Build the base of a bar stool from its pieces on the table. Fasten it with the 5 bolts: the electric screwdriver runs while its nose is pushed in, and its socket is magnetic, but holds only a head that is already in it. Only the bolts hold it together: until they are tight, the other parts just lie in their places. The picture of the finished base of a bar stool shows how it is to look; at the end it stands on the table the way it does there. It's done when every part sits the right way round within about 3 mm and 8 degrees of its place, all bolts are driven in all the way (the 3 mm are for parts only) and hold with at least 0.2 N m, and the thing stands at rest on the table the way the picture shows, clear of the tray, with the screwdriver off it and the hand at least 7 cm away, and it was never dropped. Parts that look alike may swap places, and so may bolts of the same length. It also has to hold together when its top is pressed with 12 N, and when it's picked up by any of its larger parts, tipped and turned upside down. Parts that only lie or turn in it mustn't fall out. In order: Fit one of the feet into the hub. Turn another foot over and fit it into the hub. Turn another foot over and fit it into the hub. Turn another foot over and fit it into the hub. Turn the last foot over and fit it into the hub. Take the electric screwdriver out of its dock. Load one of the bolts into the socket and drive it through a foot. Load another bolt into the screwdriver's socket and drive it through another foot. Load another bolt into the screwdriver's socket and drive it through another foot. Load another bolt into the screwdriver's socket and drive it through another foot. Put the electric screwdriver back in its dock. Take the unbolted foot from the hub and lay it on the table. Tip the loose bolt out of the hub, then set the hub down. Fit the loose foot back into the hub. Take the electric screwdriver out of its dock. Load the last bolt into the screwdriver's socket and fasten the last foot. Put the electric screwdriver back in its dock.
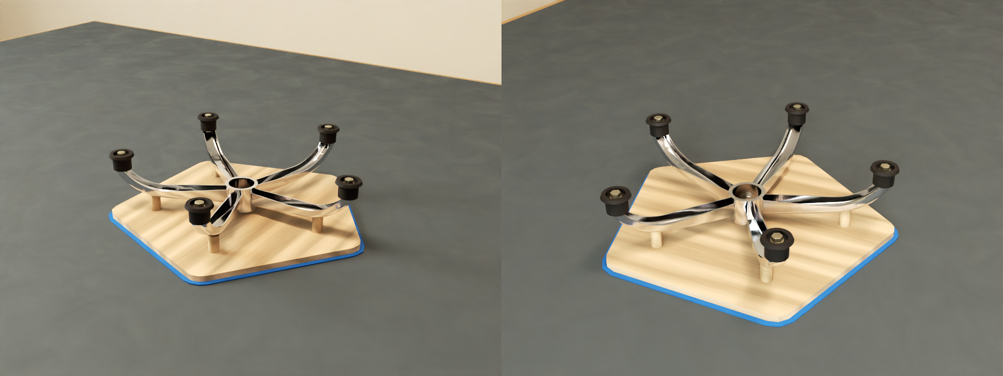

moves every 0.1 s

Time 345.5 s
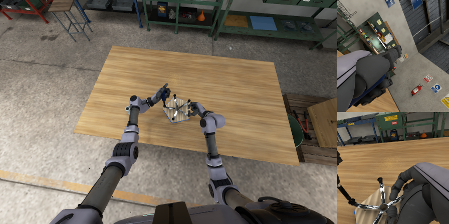C569 R534682324431572509521508597001t516535608i522558610m505543574r489540566l473538559e560653213 L506657339597490477479515403000t566406579i522455576m505458575r489462572l472455574e452635252

hold
L500500501
L500501501
L500501501
L500503500
L500505500
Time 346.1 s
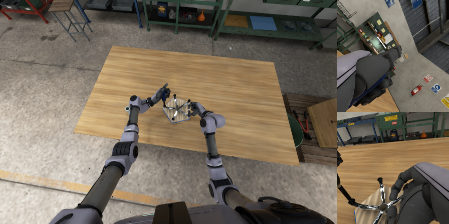C569 R534682324431572509521508597001t516535608i522558610m505543574r489540566l473538559e560653213 L506658339597490477479515403000t566406579i522455576m505458575r489462572l472455574e452634253

L500507500
L500506500
hold
hold
hold
L500500500
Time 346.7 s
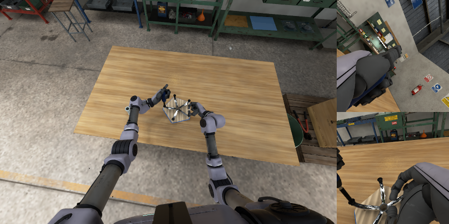C569 R534682324431572509521508597001t516535608i522558610m505543574r489540566l473538559e560653213 L506660339597490477479516403000t566406579i522455576m505458575r489461572l472455574e451633255

hold
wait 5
L499502500
L499503500
hold
hold
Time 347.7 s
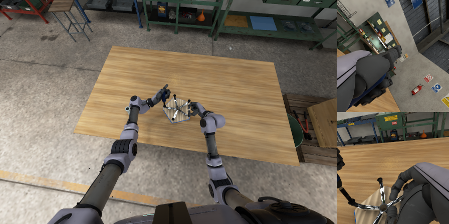C569 R534682324431572509521508597001t516535608i522558610m505543574r489540566l473538559e560653213 L506661339597490477479516403000t566406579i522455576m505458575r489462572l472455574e451633255

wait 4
L499503499
hold
hold
hold
L499503499
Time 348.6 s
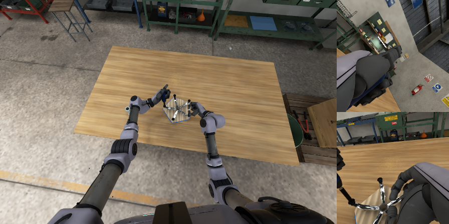C569 R534682324431572509521508597001t516535608i522558610m505543574r489540566l473538559e560653213 L506661339597491477479515403000t566406579i522455576m505458575r489461572l472455574e451632256

hold
hold
hold
L499503499
hold
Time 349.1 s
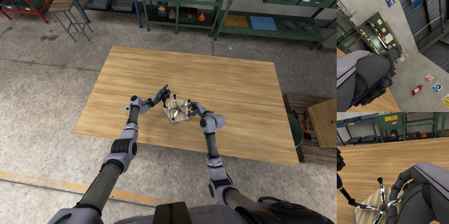C569 R534682324431572509521508597001t516535608i522558610m505543574r489540566l473538559e560653213 L506661339597491478479515403000t566406579i522455576m505458575r489462572l472455574e451632256

hold
hold
hold
L499503499
hold
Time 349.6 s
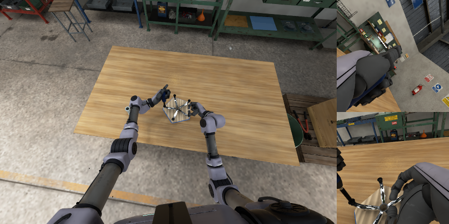C569 R534682324431572509521508597001t516535608i522558610m505543574r489540566l473538559e560653213 L506661339597491478479515403000t566406579i522455576m505458575r489462572l472455574e451631257

hold
hold
L499503498
hold
hold
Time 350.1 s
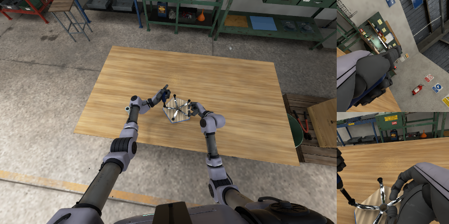C569 R534682324431572509521508597001t516535608i522558610m505543574r489540566l473538559e560653213 L506662339597491478479515403000t566406579i522455576m505458575r489462572l472455574e451631257

hold
hold
hold
L499503499
hold
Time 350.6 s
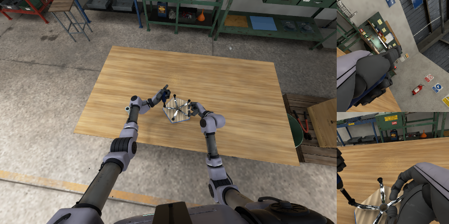C569 R534682324431572509521508597001t516535608i522558610m505543574r489540566l473538559e560653213 L506662339597491478479515403000t567406579i522455576m505458575r489461573l472455574e450631257

Li500501496m500500495l500501498
hold
Lr500499495
hold
hold
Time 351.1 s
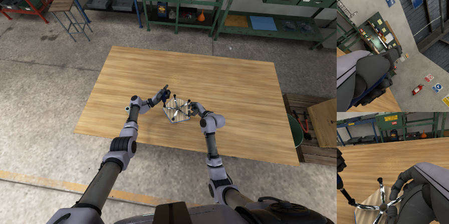C569 R534682324431572509521508597001t516535608i522558610m505543574r489540566l473538559e560653213 L506662339597491478479515403000t567406579i522456576m505458575r489462572l472455574e450630258

L498502498
hold
hold
hold
hold
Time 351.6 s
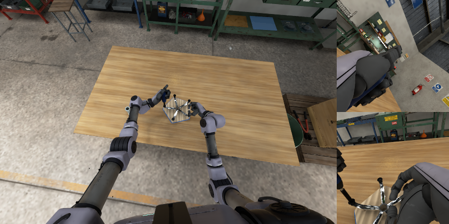C569 R534682324431572509521508597001t516535608i522558610m505543574r489540566l473538559e560653213 L506662339597491478479516403000t567406579i522456576m505458575r489462572l472455574e450630258

hold
hold
hold
hold
hold
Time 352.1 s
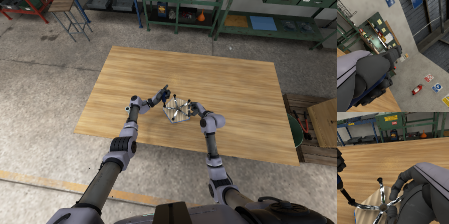C569 R534682324431572509521508597001t516535608i522558610m505543574r489540566l473538559e560653213 L506662339597491477479516403000t567406579i522456576m505458575r489462572l472455574e450630258

hold
hold
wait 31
R502501500500500499500
R505503500500500498500 L498499498
R513506499499499495500 L498494496
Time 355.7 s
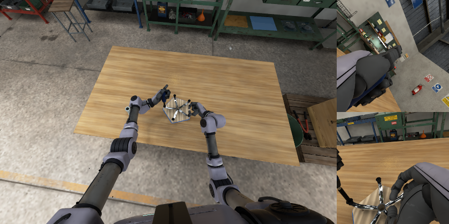C569 R535683324433574509521507597001t516535608i522558610m505543574r489540566l473538559e560653213 L506661339597491478479515403000t567406579i522456576m505458575r489462572l472455574e450631257

R521511497499499491500 L497489493501501498500m500499495
R529514497499499487500 L497481486504502496500i500500496
R533516497499499484500 L496477477506504494500
R538520496498498483500 L497479463509505491500
R539523496498498483500 L497480455511506488500
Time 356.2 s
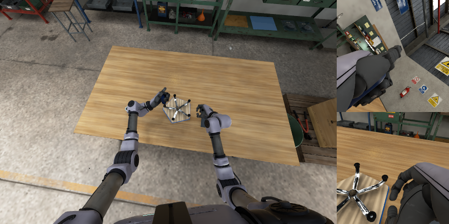C569 R553692322453588505520505598001t516535608i522558610m505543574r489540566l473538559e569653214 L504652326594483470476528407000t567406579i521456576m505459574r489462572l472455573e452641244

R539523497499498482500 L497484451512506487500m500499495
R539524495499499482500 L497487451513507487500r500499495
R537523495498499483500 L497493452512507487500
R537522497498498482500 L497498452513508486500
R534521498499498483500 L497502456512507488500
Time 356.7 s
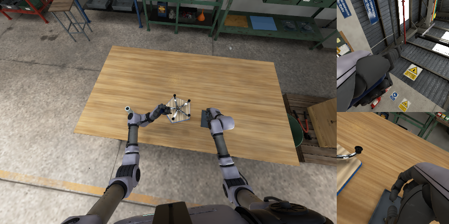C569 R575704320483599501517502598001t516535609i522558610m505543574r489540566l473538559e576652214 L502647300584470455475553419000t566406579i521456576m505459574r489462572l472456573e453648228

R531523498499499484500 L496503460510506489500
R525522498499499488500 L496503470507505492500i500500496
R518519500500499491500 L498502481505503495500
R510512501500500495500 L499500493
R503508501
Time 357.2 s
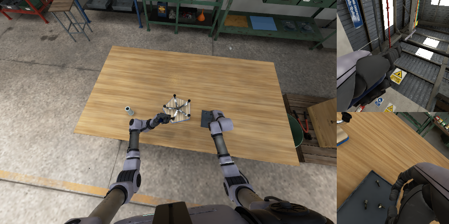C569 R585714319500600500516500599001t516535609i522558610m505543574r489540566l473538559e577651215 L501648288579466448477563425000t566406579i521457576m505459574r489462572l472456573e454650222

R500504500 L500500500501501499500
hold
hold
hold
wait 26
R500501501
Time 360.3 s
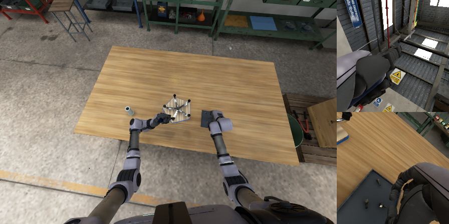C569 R585714319500600500516500599001t516535609i522558610m505543574r489540566l473538559e576651215 L501648288578466447477563426000t566406579i521457576m505459574r489462572l472456573e454650223

R500502501
R500503501
R500504501
R500505501
R500506502
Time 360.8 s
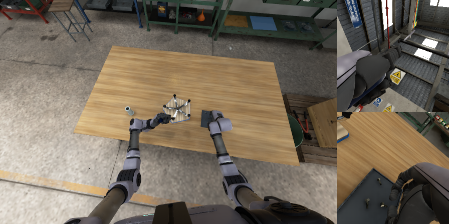C569 R585716319500600500516500599001t516535609i522558610m505543574r489540566l473538559e576651216 L501648288578466447477563426000t566406579i521457576m505459574r489462572l472456573e454650223

R500505502
R500504502
R500505502
R500506502
R500505502
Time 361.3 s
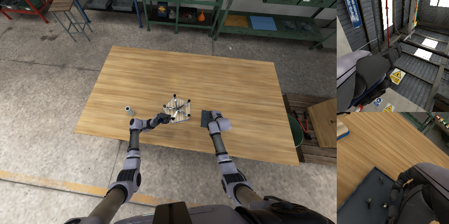C569 R585719320500600500516500599001t516535609i522558610m505543574r489540566l473538559e575652218 L501648288578466447477563426000t566406579i521457576m505459574r489462572l472456573e454650223

R500505501
R500504501
R500505501
R500505501
R500505501
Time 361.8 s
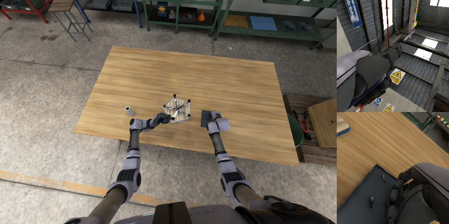C569 R585722321500600500516500599001t516535609i522558610m505543574r489540566l473538559e574652219 L501648288578466447477563426000t566406579i521457576m505459574r489462572l472456573e454650223

R501504500
R501504500
R501503500
R500502500
R500500500
Rt500499500i500501500
hold
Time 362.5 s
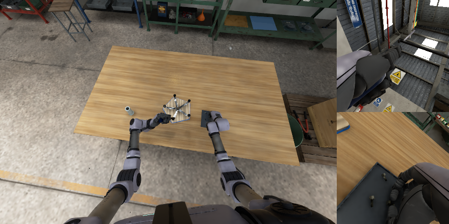C569 R586723321500600500516500599001t516535608i522558610m505543574r489540566l473538559e574652220 L501648288578466447477563426000t566406579i521457576m505459574r489462572l472456573e454650223

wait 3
Rt500504500i500497500
Rt500505500i500495500
hold
Rt500503500i500495500
Rt500503500i500495500
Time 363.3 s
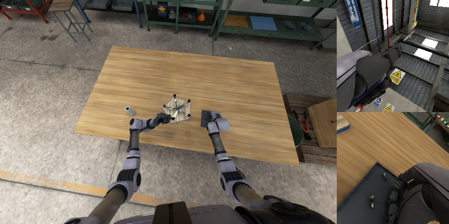C569 R586723321500600500516500599000t516539608i521554609m505543574r489540566l473538559e574652220 L501648288578466447477563426000t566406579i521457576m505459574r489462572l472456573e454650223

Rt500503500
Rt500500499i500499499
Rt501503498i500497497m500500498r500501498l500500499
Rm500500497r500500497l500500497
R500500500t501505498i499495497m500500497r500500497
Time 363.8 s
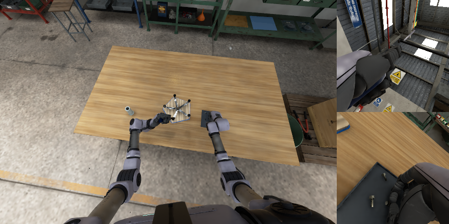C569 R586723321500600500516500599000t515539608i521552609m505543572r489540564l473538558e574652220 L501648288578466447477563426000t566406579i521457576m505459574r489462572l472456573e454650223

Rm500500497r500500497l500500498
Rt501506497i499494496m500500497r500500497l500500498
Rt502504498m500500497r500500497l500500498
Rm500500497r500500497l500500498
Rt502505498m500500497r500501497l500501498
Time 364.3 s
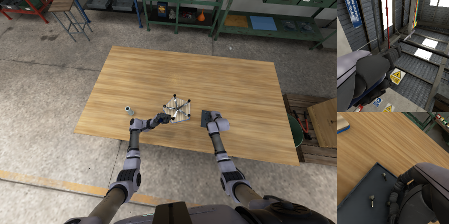C569 R586723321500600500516500599000t515540607i521552609m505543568r489540560l473538555e574652220 L501648288578466447477563426000t566406579i521457576m505459574r489462572l472456573e454650223

Rm500500497l500501498
Rm500500497r500501498l500501498
Rm500501498r500501499l500501498
Rm500501498r500501499
Rm500501499r500501499l500501499
Ri500494496r500501499
hold
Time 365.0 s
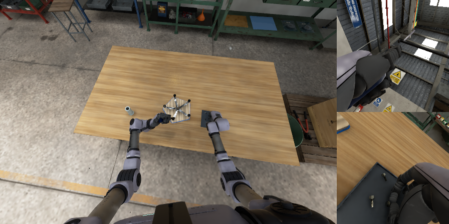C569 R586723321500600500516500599000t515540607i521552609m505545563r488543556l472540551e574652220 L501648288578466447477563426000t566406579i521457576m505459574r489462572l472456573e454650223

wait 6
R500500500
R500499500
R500497500 L501499499
R500494500
R499490500t502503499i500495497 L500500499
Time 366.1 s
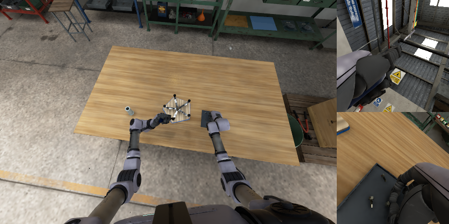C569 R586722321500600500516500599000t515540607i521551609m505545563r488543556l472540551e574652219 L501648288578466447477563426000t566406579i521457576m505459574r489462572l472456573e454650223

R496487500501500502500t502502500i500496498m500500502r500499502l500500501
R492484500501500504500l500499502 L500501500
R486480499501500508500i500496497m500499503r500499503
R479477499502500512500l500499502
R472475499503500516500t501503499
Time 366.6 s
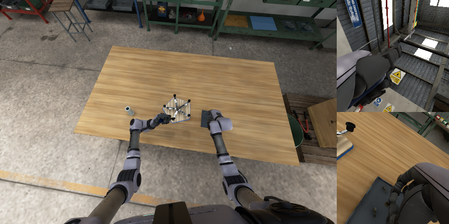C569 R579712321489599502516500599000t515540608i521551610m505544566r488542559l473539553e576651215 L501648288578466447477563426000t566406579i521457576m505459574r489462572l472456573e454650223

R467476498503500517500m500500501
R466478498503500518500
R466479499503500519500
R468481499503500519500
R467482499503500519500
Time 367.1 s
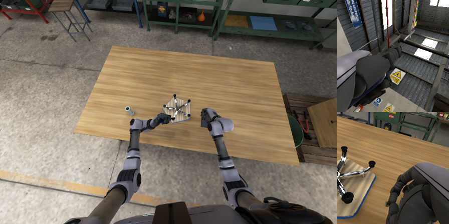C569 R561700320458590508517499599000t515540608i521551609m505544567r488542559l473539554e575652211 L501648288578466447477563426000t566406579i521457576m505459574r489462572l472456573e454650223

R465485499503500519500r500500501
R464489499503500519500
R465493498503500519500
R466497497503500518500
R467502497503500518500
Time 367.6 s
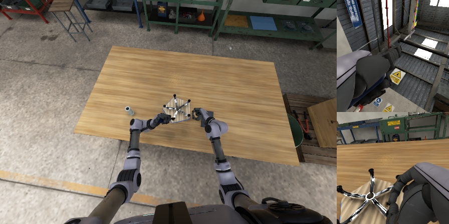C569 R541694319431571513517499598000t515540608i521551609m505544567r488542560l473539554e570652208 L501648288578466447477563426000t566406579i521457576m505459574r489462572l472456573e454650223

R467505498503500519500
R468507498503500518500
R468507497504500518500
R469505496503500516500
R472501495502500513500
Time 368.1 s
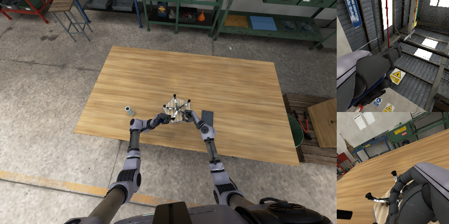C569 R523696318412545516518499598000t515540608i521551609m505544567r488542560l473539554e564653207 L501648287578466447477563426000t566406579i521457576m505459574r489462572l472456573e454650223

R478496495501500509500
R485493495501500505500
R491493496
R496496498500500501500
R499498499
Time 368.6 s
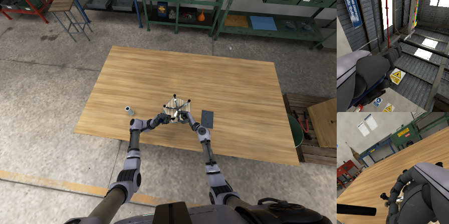C569 R515693316408536517518499598000t515540608i521551609m505544567r488542560l473539554e559653205 L501648288578466447477563426000t566406579i521457576m505459574r489462572l472456573e454650223

R500499500
hold
hold
hold
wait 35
R500500500499497499500
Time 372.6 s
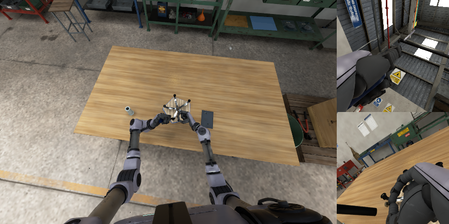C569 R515693315408536517518500598000t515540608i521551609m505544567r488542560l473539554e559653205 L501648288578466447477563426000t566406579i521457576m505459574r489462572l472456573e454650223

R499500500496493497500
R499500501494490496500
R498500501492487495500
R498501501492485494500
R498500501491484494500
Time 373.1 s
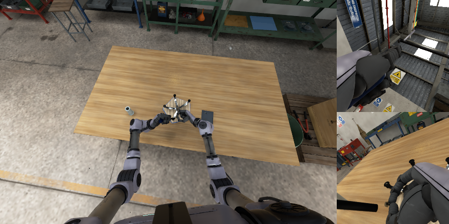C569 R514694315411545492497511599000t515540608i521551609m505544567r488542560l473539554e561653213 L501648288578466447477563426000t566406579i521457576m505459574r489462572l472456573e454650223

R498500500491485494500
R498501500491485493500
R497501501491484494500
R497500502492484494500
R498500501492485494500
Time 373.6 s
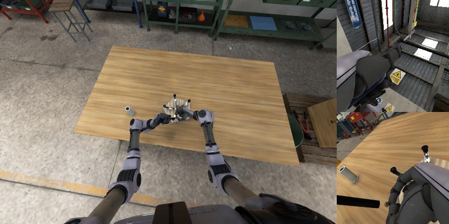C569 R513695313423550460472529591000t515540608i521551609m505544567r488542560l473539554e560652228 L501648288578466447477563426000t566406579i521457576m505459574r489462572l472456573e454650223

R497502500491485494500
R496502500491484494500
R496501501491484493500
R496500501492485494500
R497500501493487495500
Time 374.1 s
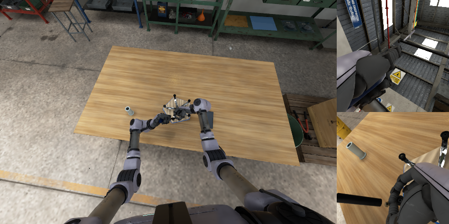C569 R512695312443548434453546575000t515540608i521551609m505544567r488542560l473539554e555647245 L501648288578466447477563426000t566406579i521457576m505459574r489462572l472456573e454650223

R497499500496491496500
R497497499498496498500
hold
R500499499
hold
